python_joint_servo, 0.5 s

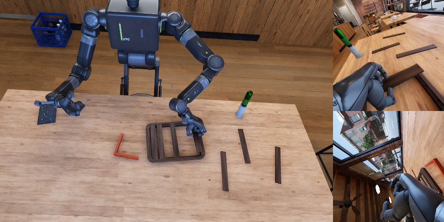R joints 23 18 7 84 122 -65 65, 526 -211 1059, -2 64 77, 78 50 -39, 25, tips 17 19 106, 17 74 108, 6 44 74, -10 40 66, -21 39 60. L joints 66 46 -83 88 35 -97 149, 535 369 809, 34 4 -94, 13 -99 0, 14, tips 17 -27 107, 17 -66 108, 7 -45 62, -10 -43 56, -22 -41 51. Torso joints 284. Base. Camera 1192 167 1881, -61 3 -79, -2 100 6
right.servo_j([0.396, 0.310, 0.123, 1.469, 2.132, -1.141, 1.143])
right.gripper.move(0.025)
right.move_thumb(0.017, 0.019, 0.106)
right.move_index(0.017, 0.074, 0.108)
right.move_middle(0.006, 0.044, 0.074)
right.move_ring(-0.010, 0.040, 0.066)
right.move_little(-0.021, 0.039, 0.060)
left.servo_j([1.159, 0.804, -1.446, 1.544, 0.619, -1.693, 2.597])
left.gripper.move(0.014)
left.move_thumb(0.017, -0.027, 0.107)
left.move_index(0.017, -0.066, 0.108)
left.move_middle(0.007, -0.045, 0.062)
left.move_ring(-0.010, -0.043, 0.056)
left.move_little(-0.022, -0.041, 0.051)
torso.move(0.284)
base.move(0.000, 0.000, 0.000)

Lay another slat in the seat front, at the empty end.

right.servo_j([0.396, 0.311, 0.127, 1.465, 2.136, -1.145, 1.141])
right.gripper.move(0.024)
right.move_thumb(0.016, 0.019, 0.106)
right.move_index(0.017, 0.074, 0.107)
right.move_ring(-0.010, 0.041, 0.065)
right.move_little(-0.021, 0.039, 0.059)
left.servo_j([1.161, 0.802, -1.446, 1.546, 0.620, -1.697, 2.598])
left.gripper.move(0.000)
left.move_thumb(0.018, -0.033, 0.104)
left.move_index(0.018, -0.059, 0.105)
left.move_middle(0.007, -0.044, 0.063)
left.move_little(-0.021, -0.041, 0.051)
base.move(0.001, 0.001, 0.000)
